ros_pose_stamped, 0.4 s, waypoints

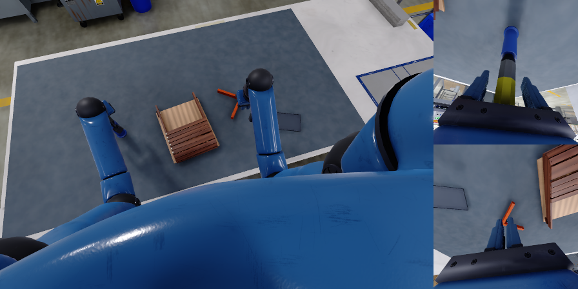R 481 -253 183, 25 -2 -97, 9 100 0, 11. L 608 313 168, 48 24 -84, -45 89 0, 70. Base. Camera 85 -16 880, 35 -10 -93, -28 -96 0
right_pose: {position: {x: 0.4810, y: -0.2534, z: 0.1834}, orientation: {x: 0.045, y: 0.991, z: -0.006, w: 0.127}}
right_gripper: {position: 0.0106}
left_pose: {position: {x: 0.6083, y: 0.3133, z: 0.1684}, orientation: {x: -0.221, y: 0.934, z: 0.065, w: 0.272}}
left_gripper: {position: 0.0698}
base: {forward: 0.0000, left: 0.0000, turn_left: 0.000}

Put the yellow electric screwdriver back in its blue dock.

right_pose: {position: {x: 0.4808, y: -0.2535, z: 0.1835}, orientation: {x: 0.045, y: 0.991, z: -0.006, w: 0.127}}
left_pose: {position: {x: 0.5845, y: 0.3016, z: 0.2096}, orientation: {x: -0.220, y: 0.934, z: 0.065, w: 0.272}}
base: {forward: 0.0000, left: 0.0001, turn_left: 0.000}
